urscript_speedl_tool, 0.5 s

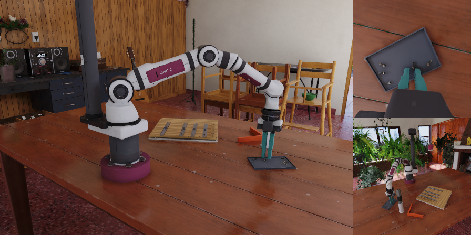R 332 435 985, -5 99 -9, -86 0 50, 10. Camera 457, 0 28 96, 100 1 0

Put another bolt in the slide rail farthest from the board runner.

speedl(in_tool([-0.001, 0.002, 0.014, 0.00, 0.00, 0.00]), a=5)
rq_move(255)
